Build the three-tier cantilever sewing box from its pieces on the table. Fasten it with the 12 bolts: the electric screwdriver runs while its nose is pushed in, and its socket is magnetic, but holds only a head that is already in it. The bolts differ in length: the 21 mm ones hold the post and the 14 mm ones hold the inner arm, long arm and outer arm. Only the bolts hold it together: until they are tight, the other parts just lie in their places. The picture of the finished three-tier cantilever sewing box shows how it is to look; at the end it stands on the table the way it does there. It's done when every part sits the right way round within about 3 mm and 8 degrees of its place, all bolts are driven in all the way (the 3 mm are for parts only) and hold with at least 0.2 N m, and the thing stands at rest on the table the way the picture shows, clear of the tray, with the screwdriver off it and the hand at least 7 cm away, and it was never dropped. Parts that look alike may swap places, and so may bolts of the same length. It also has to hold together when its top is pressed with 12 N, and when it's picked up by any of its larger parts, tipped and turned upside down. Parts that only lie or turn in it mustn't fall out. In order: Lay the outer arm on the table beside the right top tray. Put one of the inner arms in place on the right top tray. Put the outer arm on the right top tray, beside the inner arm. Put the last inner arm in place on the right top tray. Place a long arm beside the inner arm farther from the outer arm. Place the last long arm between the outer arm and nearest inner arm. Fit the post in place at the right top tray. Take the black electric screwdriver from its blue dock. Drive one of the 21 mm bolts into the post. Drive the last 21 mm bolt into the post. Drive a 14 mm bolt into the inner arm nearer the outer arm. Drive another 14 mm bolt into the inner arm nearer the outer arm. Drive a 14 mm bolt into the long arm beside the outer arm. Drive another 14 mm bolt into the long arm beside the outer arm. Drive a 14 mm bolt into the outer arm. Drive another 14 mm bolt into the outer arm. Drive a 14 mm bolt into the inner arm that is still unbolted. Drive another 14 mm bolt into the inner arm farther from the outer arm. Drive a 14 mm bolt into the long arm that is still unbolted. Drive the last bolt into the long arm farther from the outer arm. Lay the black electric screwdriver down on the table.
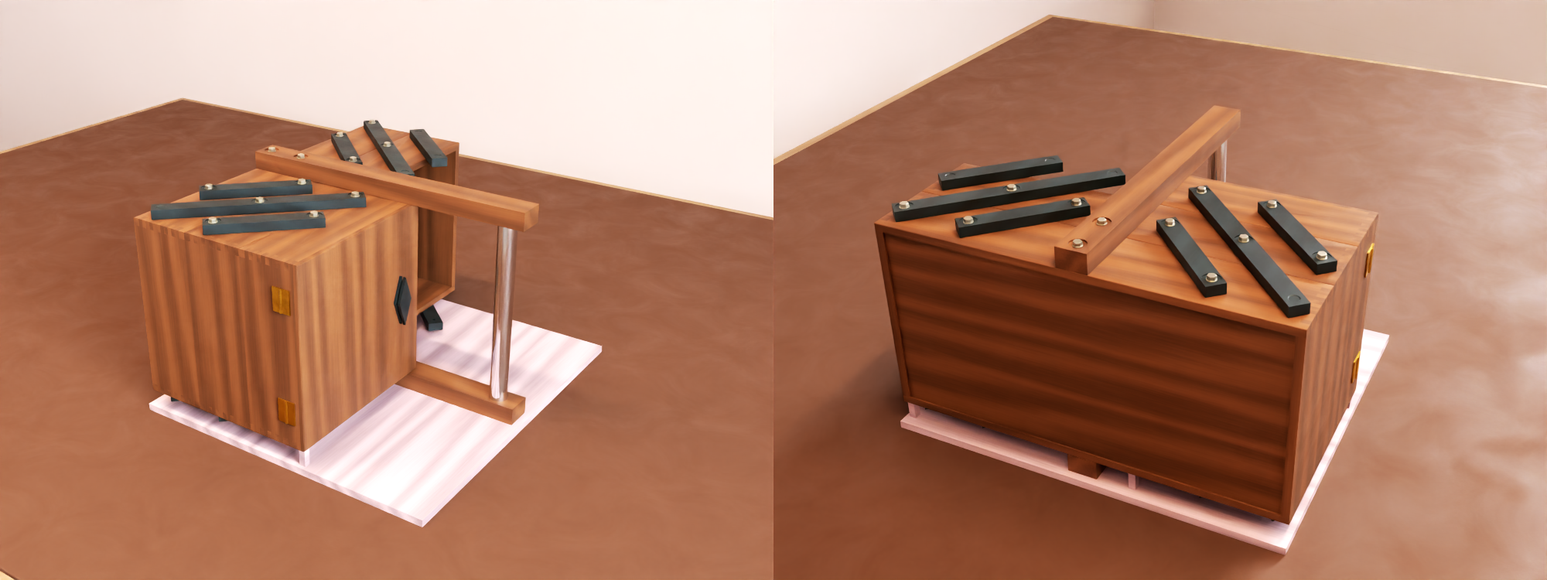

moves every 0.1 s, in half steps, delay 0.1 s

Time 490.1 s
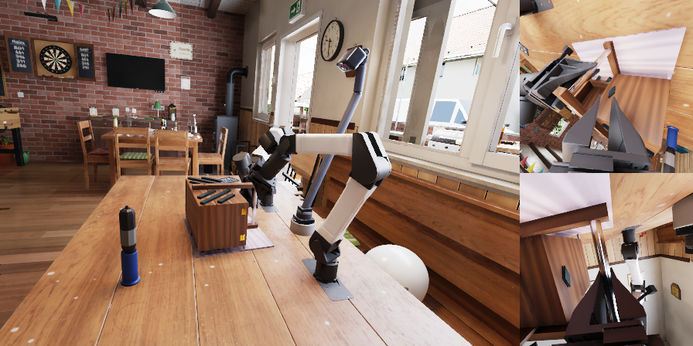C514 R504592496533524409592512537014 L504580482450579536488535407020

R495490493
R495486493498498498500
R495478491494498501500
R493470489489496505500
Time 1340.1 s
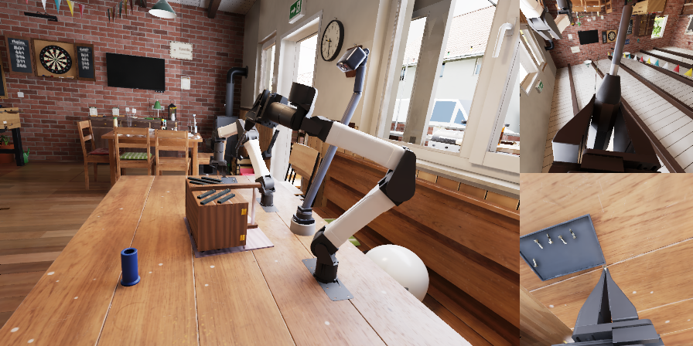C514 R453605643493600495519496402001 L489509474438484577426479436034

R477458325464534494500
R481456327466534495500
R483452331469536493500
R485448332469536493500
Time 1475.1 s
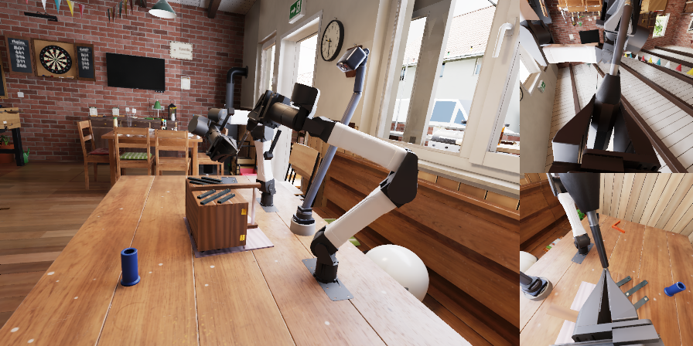C514 R486536476549540423431463437001 L490509474439484577426478437034

R515458508489496491500 L493482493503496508500
R513456507489496489500 L491486493501494506500
R515454510487496491500 L491490493
R515454512484494494500
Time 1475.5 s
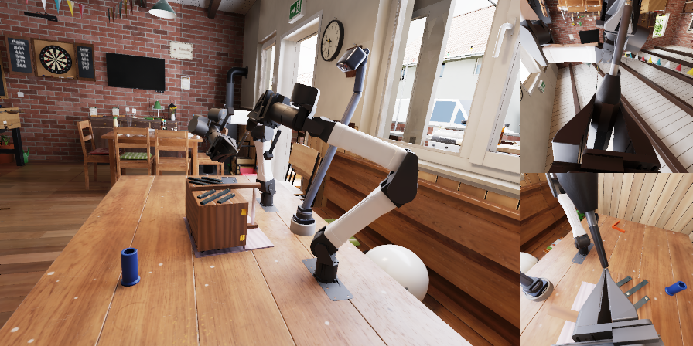C514 R486536476549540422430464438001 L490509474439484577426478437034

R517456512480492500500
R519456512480490502500
R519456512
R517456512480492500500
R515454510482494496500
R515454512484494494500
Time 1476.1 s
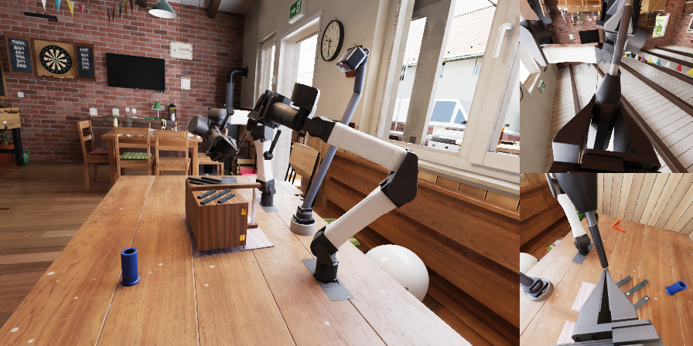C514 R486536476549540422430464438001 L490509474439484577426478437034

R515454512
R515454514482492500500
R517456514478490504500
R517456516477490506500
hold
R515454514480492500500
R513454511484494494500
R517454508487494493500
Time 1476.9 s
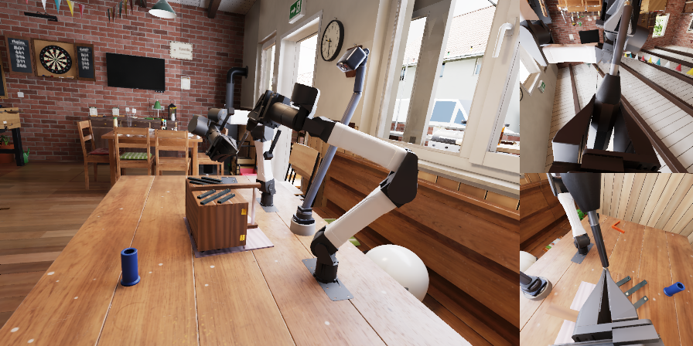C514 R485536476549539422431462438001 L490510474439484577426478437034

R523454506
R525454507484492494500
R525454507482490496500
R525456509482490498500
R525456507
R525456507484490494500
R523454506487492491500
R519454508487492493500
R515456510484492496500
R515456512
hold
hold
hold
hold
hold
hold
hold
R517456510482492498500
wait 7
R517460508486494497500 L493486493
R516470502495498491500 L497476494503496510500
R518472498497498490500 L499470494505496513500
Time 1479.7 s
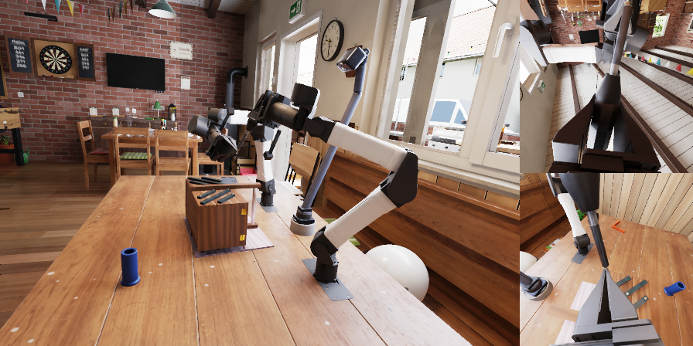C514 R486536476549539422431463438001 L490509474439484577426478437034

R524466500493494489500 L497474494
R524460502489492491500 L497478494503496510500
R518462504491496493500 L495482493
R512464505493498493500 L492486495501496508500
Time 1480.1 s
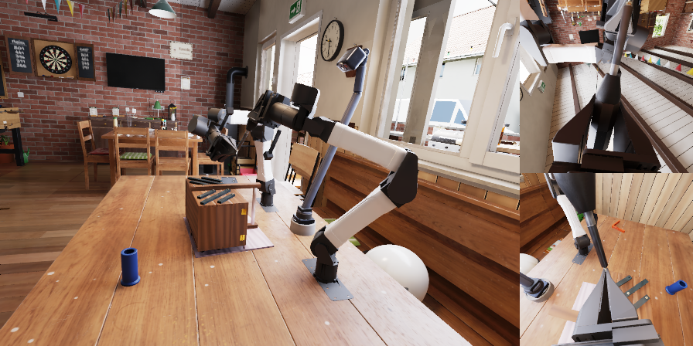C514 R486536476549539422430465438001 L490509474439484577426478437034

R512462505 L490488495501494506500
R513458507488496495500 L490490495
R517452510482492496500 L490490495
R521450512478490498500
R523450514476488500500
R521452514478490500500 L490490495501496506500
R515458512484494500500
R511462509488496499500
hold
R513460509486496499500
R517454512480492500500
R521450514476488502500
R520450516474488503500
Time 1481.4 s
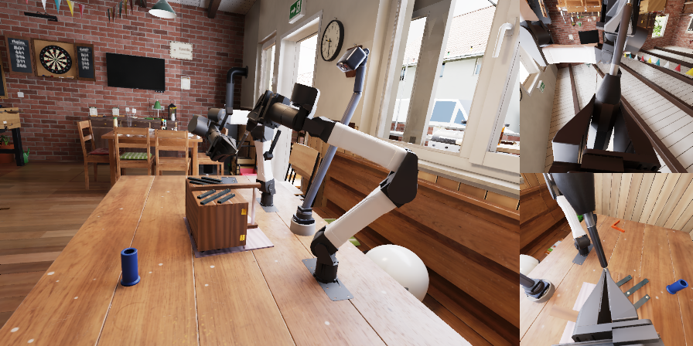C514 R485536476549539422429466438001 L490510474438484577426478436034

R519452514476488504500
R513458511482494502500
R511462507488496499500
R516464504490496497500
R522460502488494497500
R527454507482490496500
R529450509480488496500
hold
R529452509
R526458505486492495500
R520462504490494495500
R516462506488496499500
R513462507486496501500
R511462509
hold
hold
R513462507
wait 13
R523448510482490498500 L485508492500494500500
R535432512476486496500 L479530494497492492500
R547414517469482493500 L473554493494492483500
R558400522463478492500 L466574495490492475500
R568388527459474490500 L462592494489490469500
R573378529455470489500 L462604494487490465500
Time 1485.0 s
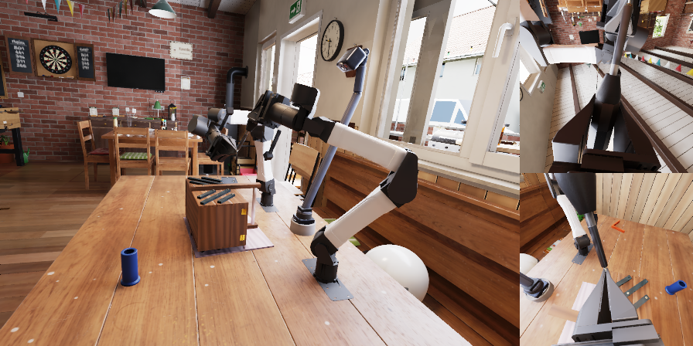C514 R486535476549539422430464438001 L489511474438486578426478437034

R575376532453470489500 L465604492487490465500
hold
L465600492
R573380533455470489500 L467596493489490467500
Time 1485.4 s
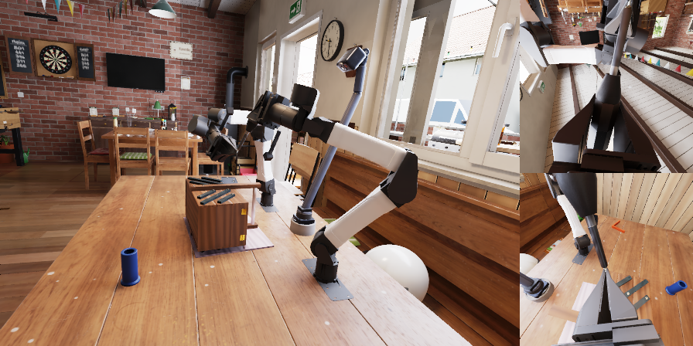C514 R486535475549538422430464438001 L489512475438487578425478437033

R554410525467478493500 L479558490494492481500
R531446515480488498500 L493506489500494498500
R515472510490494501500 L505470486505496513500
R503492506498500502500 L513442487508498521500
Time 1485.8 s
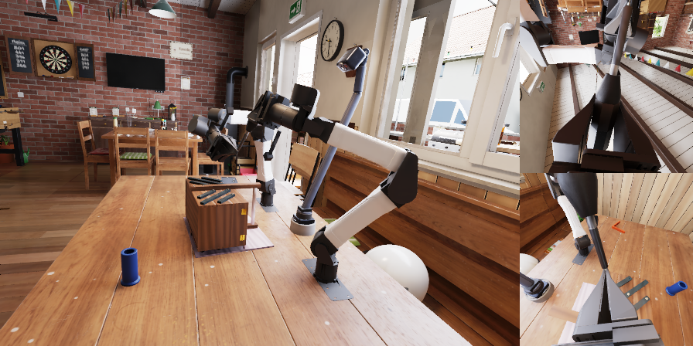C514 R486535476550539422430465438001 L490511474438485577426478437034

R498502504502502504500 L513434487508496525500
R494508501505504507500 L512430485507496527500
R492512501505506507500 L512430485
R492512499 L510430485507496527500
hold
R494510499505504507500
hold
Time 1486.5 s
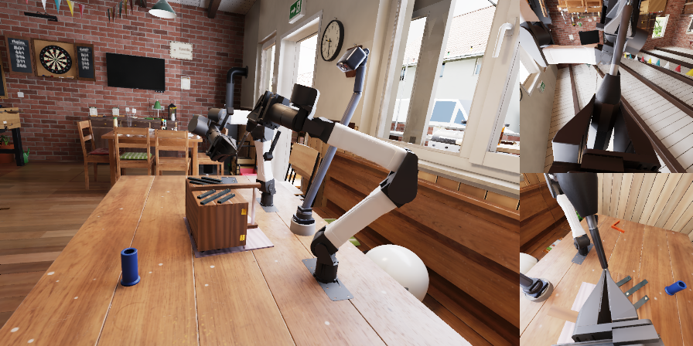C514 R485536476549540422430464438001 L490510473438484577426478436034

R496508502
hold
hold
hold
hold
hold
hold
hold
hold
hold
hold
hold
hold
hold
L513428487
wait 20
R496506502506504505514
R496506502506504505513
hold
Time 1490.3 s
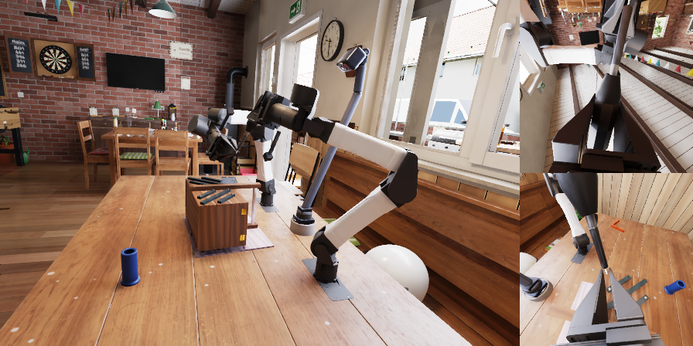C514 R485537476548541422430464438014 L490510473438484577426478436034

R498504502
R497494508500500502500
R496480518492494499500
R484476520486492503500
R462478514479490512500
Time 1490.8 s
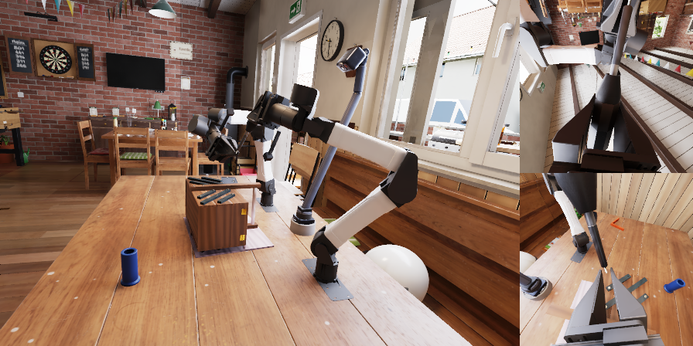C514 R485537476547542423430464438014 L490510473438484577426478436034

R441494486471490527500
R427524446465488545500
R424542416460488556500 L500440480510488521500
R422544398451488565500 L479460466513476507500
